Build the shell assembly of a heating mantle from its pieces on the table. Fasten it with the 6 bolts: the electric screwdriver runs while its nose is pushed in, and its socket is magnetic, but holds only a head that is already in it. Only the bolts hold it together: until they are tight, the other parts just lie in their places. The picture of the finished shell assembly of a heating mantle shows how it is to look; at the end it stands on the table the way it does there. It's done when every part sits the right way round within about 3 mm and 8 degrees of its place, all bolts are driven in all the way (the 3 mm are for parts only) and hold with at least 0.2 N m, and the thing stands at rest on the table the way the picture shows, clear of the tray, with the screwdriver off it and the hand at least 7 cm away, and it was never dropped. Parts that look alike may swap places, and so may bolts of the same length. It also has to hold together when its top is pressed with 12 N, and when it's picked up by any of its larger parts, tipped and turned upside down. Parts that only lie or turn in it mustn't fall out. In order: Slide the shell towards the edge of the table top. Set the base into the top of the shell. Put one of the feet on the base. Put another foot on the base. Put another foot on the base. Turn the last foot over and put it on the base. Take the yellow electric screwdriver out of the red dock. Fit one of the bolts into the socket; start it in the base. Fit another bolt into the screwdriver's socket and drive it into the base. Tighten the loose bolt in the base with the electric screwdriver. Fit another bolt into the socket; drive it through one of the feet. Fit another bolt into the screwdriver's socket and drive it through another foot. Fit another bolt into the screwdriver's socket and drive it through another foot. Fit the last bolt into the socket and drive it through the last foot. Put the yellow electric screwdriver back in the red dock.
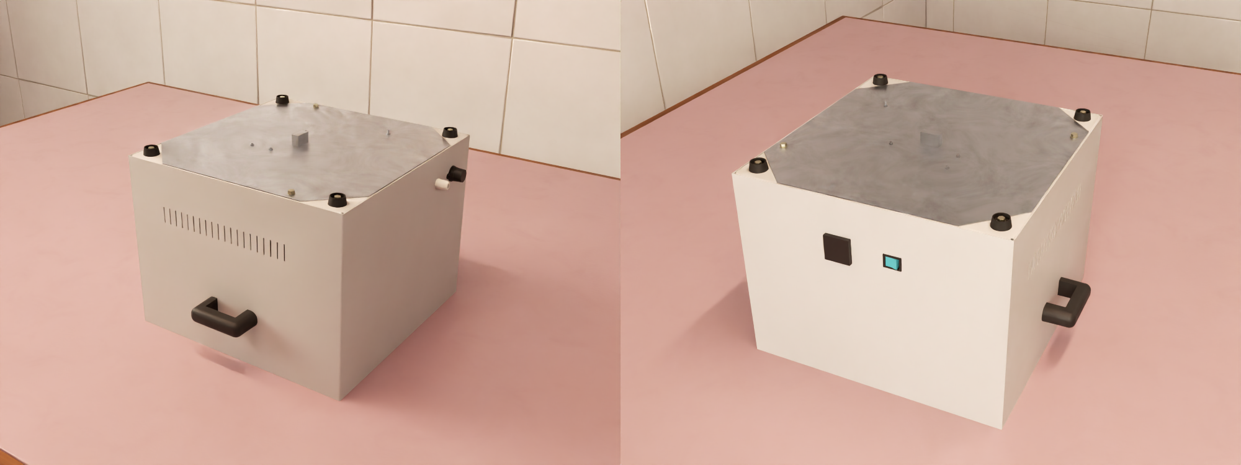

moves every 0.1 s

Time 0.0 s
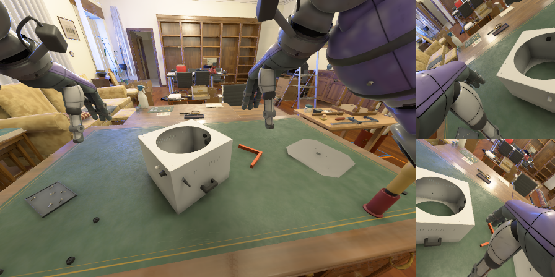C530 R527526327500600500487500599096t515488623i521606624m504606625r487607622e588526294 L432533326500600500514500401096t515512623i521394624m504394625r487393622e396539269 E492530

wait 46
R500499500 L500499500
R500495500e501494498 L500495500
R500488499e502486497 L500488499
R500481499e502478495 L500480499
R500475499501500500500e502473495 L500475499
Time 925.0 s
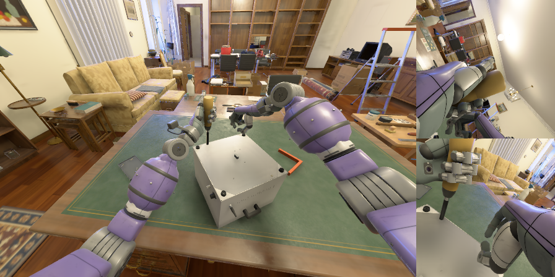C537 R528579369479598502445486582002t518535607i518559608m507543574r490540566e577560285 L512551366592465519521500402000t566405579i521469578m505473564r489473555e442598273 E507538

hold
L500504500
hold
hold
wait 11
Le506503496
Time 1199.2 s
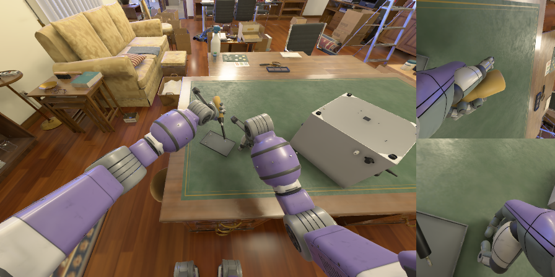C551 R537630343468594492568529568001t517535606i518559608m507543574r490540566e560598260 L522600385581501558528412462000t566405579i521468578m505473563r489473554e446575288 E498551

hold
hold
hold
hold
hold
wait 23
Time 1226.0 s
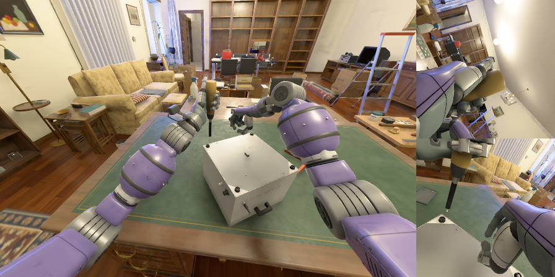C536 R528576368478598502444486582001t517535606i518559608m507543574r490540566e567566285 L514535365591463520523504403000t566405579i521469578m505473563r489473554e434589283 E507536

hold
hold
hold
hold
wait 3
L499504500
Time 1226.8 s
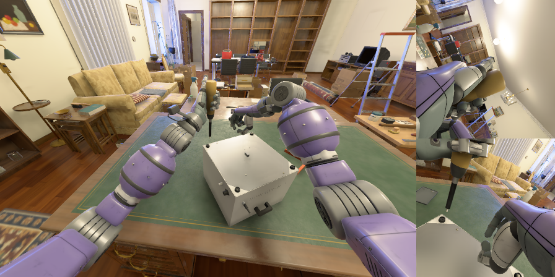C536 R528576368478598502444486582001t517535606i518559608m507543574r490540566e567566285 L514535365591463520523504403000t566405579i521469578m505473563r489473554e434589283 E507536

L496510499500500500500
L494514499
L493514499500500499500
L494512499
L498509500
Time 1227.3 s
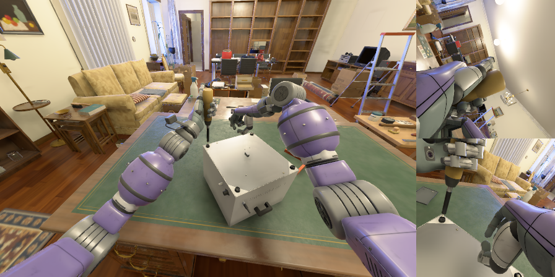C536 R528576368478598502444486582001t517535606i518559608m507543574r490540566e567566285 L511541365590462520523503403000t566405579i521469578m505473563r489473554e432592279 E507536

L500504500
hold
hold
hold
hold
hold
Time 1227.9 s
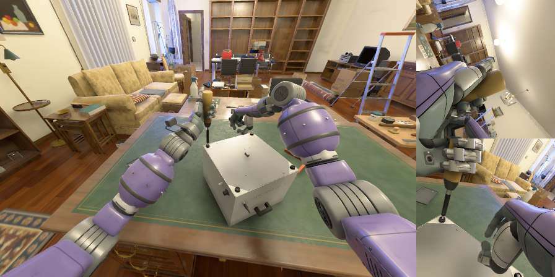C536 R528576368478598502444486582001t517535606i518559608m507543574r490540566e567566285 L511543365590462520523504403000t566405579i521469578m505473563r489473554e432592278 E507536

L500499500
hold
hold
hold
hold
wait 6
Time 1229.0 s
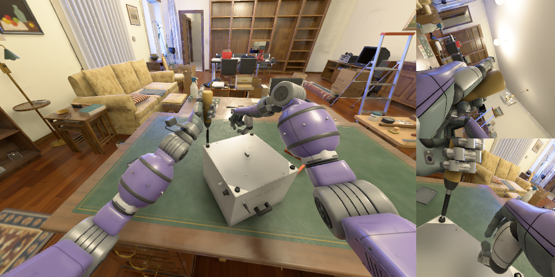C536 R528576368478598502444486582001t517535606i518559608m507543574r490540566e567566285 L511542365590462520523504403000t566405579i521469578m505473563r489473554e432592278 E507536

hold
hold
hold
hold
hold
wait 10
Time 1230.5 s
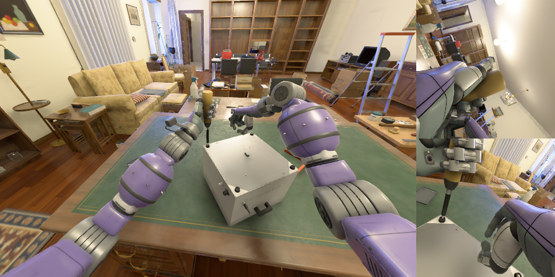C536 R528576368478598502444486582001t517535606i518559608m507543574r490540566e567566285 L511542365590462520523504403000t566405579i521469578m505473563r489473554e432592278 E507536

hold
hold
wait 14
L501500500
L501501500
L500502500
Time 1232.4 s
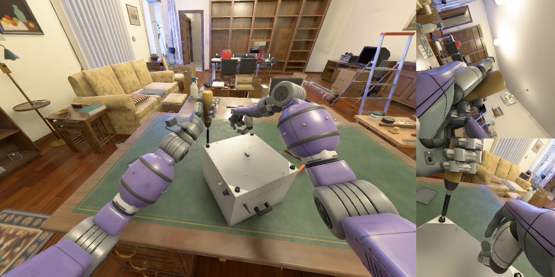C536 R528576368478598502444486582001t517535606i518559608m507543574r490540566e567566285 L511543365590462520523504403000t566405579i521469578m505473563r489473554e433592278 E507536

L500502500
L500502500
L499501499
hold
hold
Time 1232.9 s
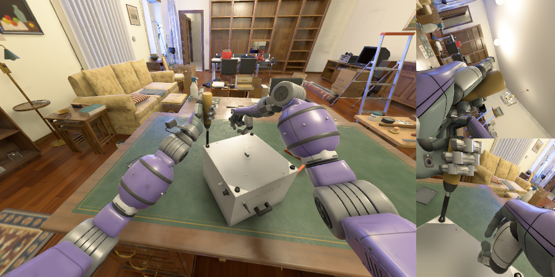C536 R528576368478598502444486582001t517535606i518559608m507543574r490540566e567566285 L511544365590462520523504403000t566405579i521469578m505473563r489473554e432593278 E507536

L501500499
hold
L501500500
hold
L501500501
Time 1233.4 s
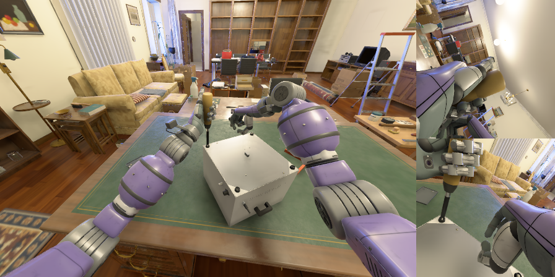C536 R528576368478598502444486582001t517535606i518559608m507543574r490540566e567566285 L511544365590462520523504403000t566405579i521469578m505473563r489473554e433593278 E507536

hold
L500500501
L499500500
L499500499
L500500499
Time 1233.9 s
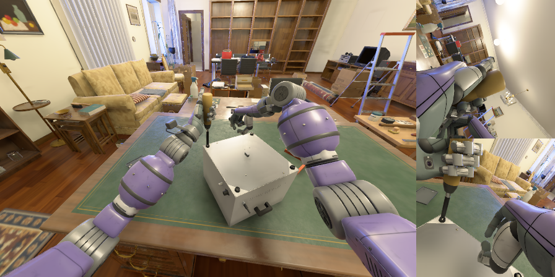C536 R528576368478598502444486582001t517535606i518559608m507543574r490540566e567566285 L511544365590461520523504403000t566405579i521469578m505473563r489473554e433593277 E507536

hold
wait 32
L500500499
L500501499
L500502499
L501502500
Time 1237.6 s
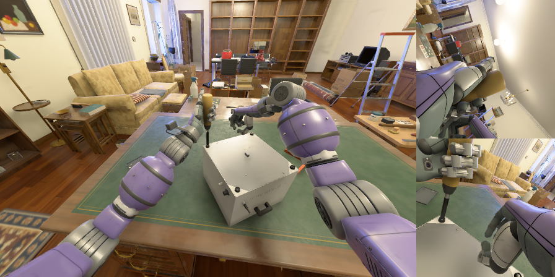C536 R528576368478598502444486582001t517535606i518559608m507543574r490540566e567566285 L511545365590462520523504403000t566405579i521469578m505473563r489473554e433593277 E507536

hold
L501501500
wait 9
L500501500
hold
L500502500
hold
hold
L501501500
hold
L500502500
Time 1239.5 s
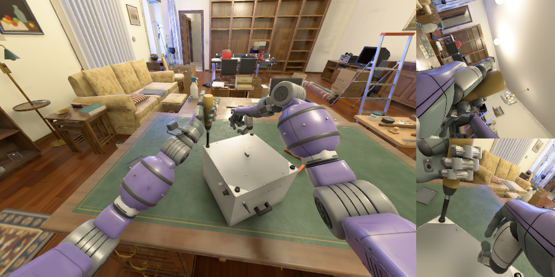C536 R528576368478598502444486582001t517535606i518559608m507543574r490540566e567566285 L511546365590462520523504403000t566405579i521469578m505473563r489473554e433593277 E507536

hold
hold
L500501501
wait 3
Le510506495
hold
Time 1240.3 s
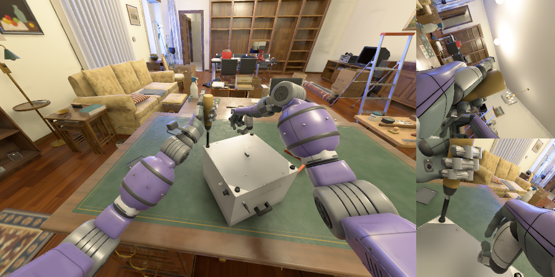C536 R528576368478598502444486582001t517535606i518559608m507543574r490540566e567566285 L511546365590462520523504403000t566405579i521469578m505473563r489473554e434594277 E507536

hold
hold
hold
hold
hold
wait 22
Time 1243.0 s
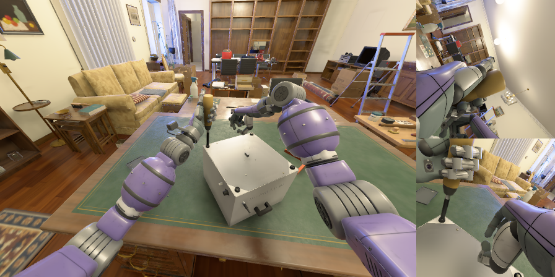C536 R528576368478598502444486582001t517535606i518559608m507543574r490540566e567566286 L511546365590462520523504403000t566405579i521469578m505473563r489473554e435595276 E507536

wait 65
L500502500
hold
L500503500
hold
L500503500
hold
L500503500
hold
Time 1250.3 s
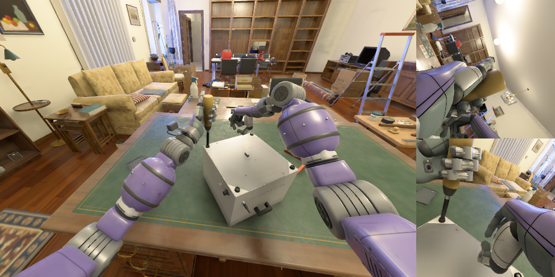C536 R528576368478598502444486582001t517535606i518559608m507543574r490540566e567566286 L511546365591462520523504403000t566405579i521469578m505473563r489473554e435595276 E507536

L500503500
hold
L501503500
hold
L501503500
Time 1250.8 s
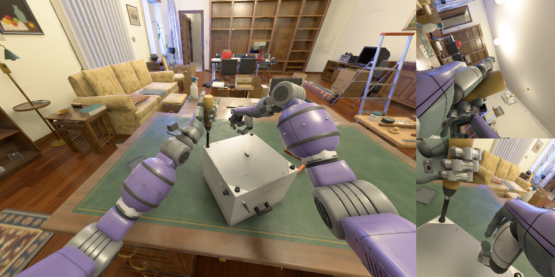C536 R528576368478598502444486582001t517535606i518559608m507543574r490540566e567566286 L511546365591463520523504403000t566405579i521469578m505473563r489473554e435595276 E507536

L501503501
hold
L500503501
hold
L499503501
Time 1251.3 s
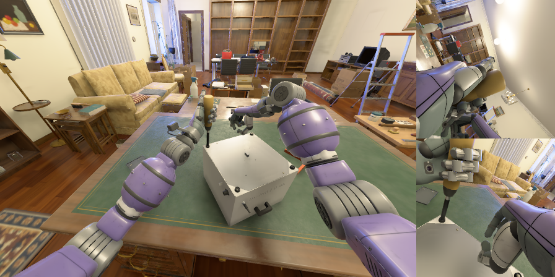C536 R528576368478598502444486582001t517535606i518559608m507543574r490540566e567566286 L512546365591463520523504403000t566405579i521469578m505473563r489473554e435595276 E507536

L499503500
L500503500
hold
hold
L500503500
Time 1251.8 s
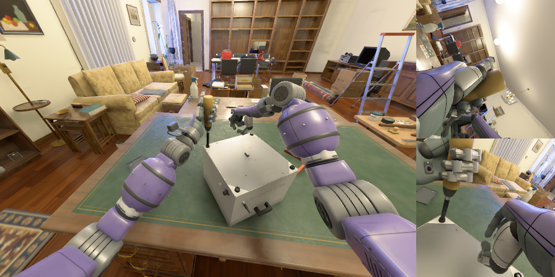C536 R528576368478598502444486582001t517535606i518559608m507543574r490540566e567566286 L511547365591463520523504403000t566405579i521469578m505473563r489473554e435595276 E507536

hold
hold
hold
hold
hold
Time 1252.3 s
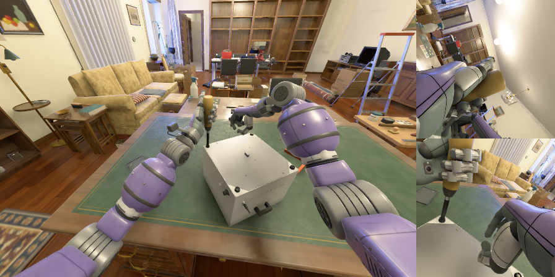C536 R528576368478598502444486582001t517535606i518559608m507543574r490540566e567566286 L511547365591463520523504403000t566405579i521469578m505473563r489473554e435595276 E507536

hold
Le511507495
hold
hold
hold
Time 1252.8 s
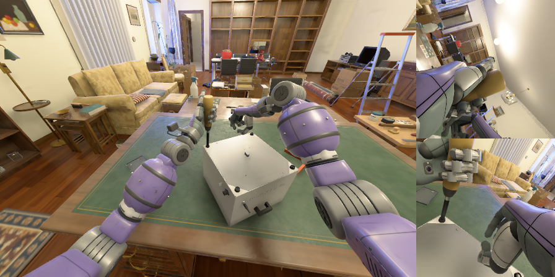C536 R528576368478598502444486582001t517535606i518559608m507543574r490540566e567566286 L511546365591463520523504403000t566405579i521469577m505473563r489473554e437596275 E507536

L500503500
hold
hold
L500504501
hold
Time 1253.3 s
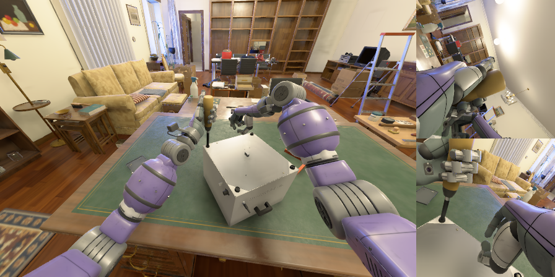C536 R528576368478598502444486582001t517535606i518559608m507543574r490540566e567566286 L511547365591463520523504403000t566405579i521468578m505473563r489473554e437596275 E507536

hold
hold
hold
hold
L500504500
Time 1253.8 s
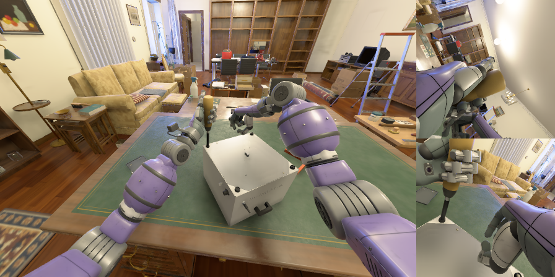C536 R528576368478598502444486582001t517535606i518559608m507543574r490540566e567566286 L511547365591463520523504403000t566405579i521469578m505473563r489473554e437596275 E507536

hold
hold
hold
hold
hold
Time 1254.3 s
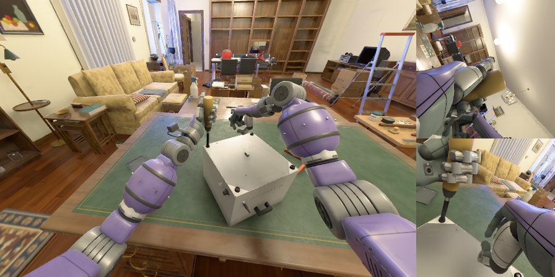C536 R528576368478598502444486582001t517535606i518559608m507543574r490540566e567566286 L511547365591463520523504403000t567405579i521468578m505472563r489473554e437596275 E507536

hold
L501504500
hold
hold
hold
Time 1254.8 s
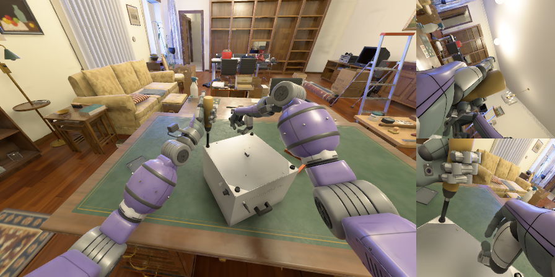C536 R528576368478598502444486582001t517535606i518559608m507543574r490540566e567566286 L511547365591463520523504403000t567405579i521468578m505473563r489473554e437596275 E507536

hold
hold
hold
hold
hold
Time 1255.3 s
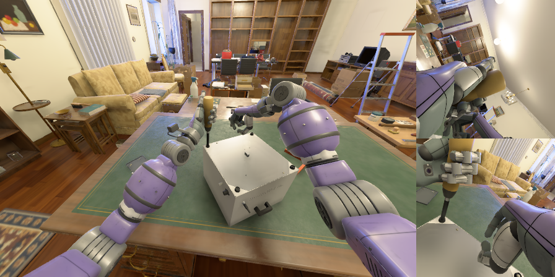C536 R528576368478598502444486582001t517535606i518559608m507543574r490540566e567566286 L511547365591463520523504403000t567405579i521468578m505473563r489473554e437596275 E507536

hold
hold
hold
hold
Le509505495
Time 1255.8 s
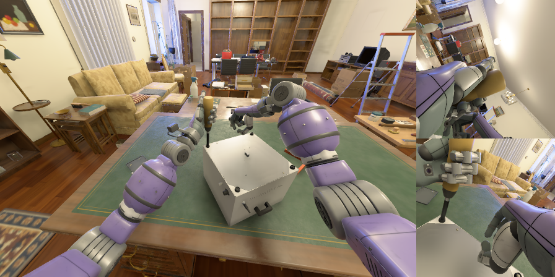C536 R528576368478598502444486582001t517535606i518559608m507543574r490540566e567566286 L511547365591463520523504403000t567405579i521468578m505473563r489473554e437596275 E507536

hold
hold
hold
hold
hold
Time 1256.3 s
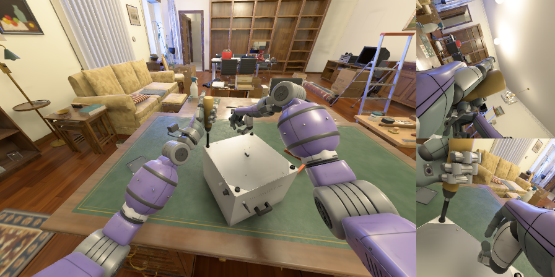C536 R528576368478598502444486582001t517535606i518559608m507543574r490540566e567566286 L512547365591463520523504403000t567405579i521468578m505473563r489473554e439597274 E507536

hold
hold
hold
hold
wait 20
L499501501
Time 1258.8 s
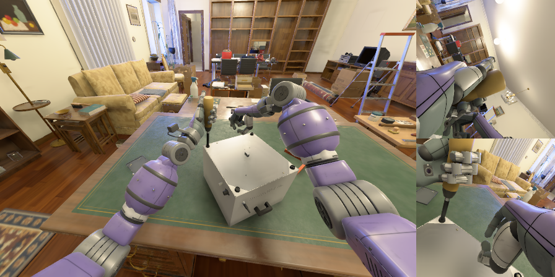C536 R528576368478598502444486582001t517535606i518559608m507543574r490540566e567566286 L512547365591463520523504403000t567405579i521468578m505473563r489473554e439597274 E507536

L498499501
L498498500
L498497500
L499495500
L499494500
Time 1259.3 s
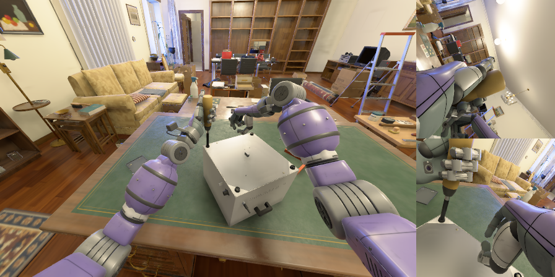C536 R528576368478598502444486582001t517535606i518559608m507543574r490540566e567566285 L511546365590462520523503403000t566405579i521468578m505473563r489473554e440597274 E507536

L500494499
hold
L500499500
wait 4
L500498500
L500492500
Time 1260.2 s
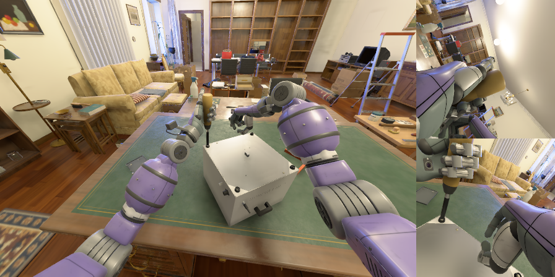C536 R528576368478598502444486582001t517535606i518559608m507543574r490540566e567566285 L511545365590462520523504403000t566405579i521468578m505473563r489473554e441597274 E507536

L501485500
L501480500
L500479499
L499481499
L500485500
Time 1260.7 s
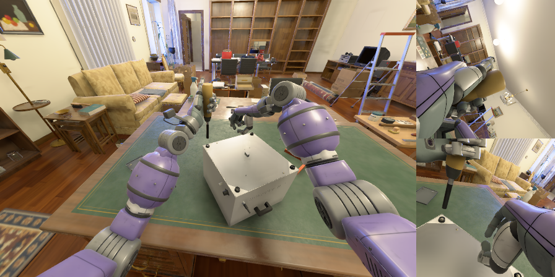C536 R528576368478598502444486582001t517535606i518559608m507543574r490540566e567566285 L511536365590462520523504403000t566405579i521468578m505473563r489473554e446597276 E507536

hold
L500497500
hold
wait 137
B500501500
B501504500
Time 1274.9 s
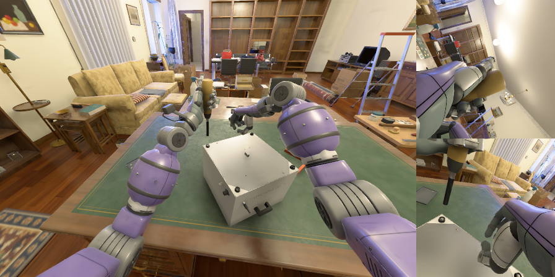C536 R528576368478598502444486582001t517535606i518559608m507543574r490540566e567566285 L511534365590462520523504403000t566405579i521468578m505473563r489473554e447596276 E507536

B501507500
B501511500
B502514500
B503517500
B503519500
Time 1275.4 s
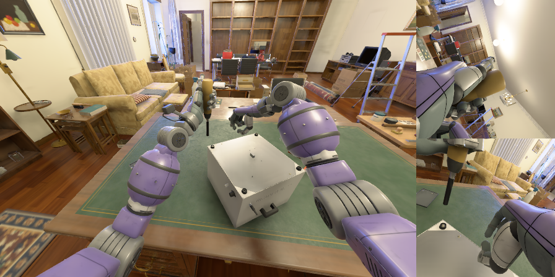C536 R528576368478598502444486582001t517535606i518559608m507543574r490540566e567566286 L511534365590462520523504403000t566405579i521468578m505473563r489473554e447596277 E507536

B503522500
B504525500
B504527500
B504529500
B504531500
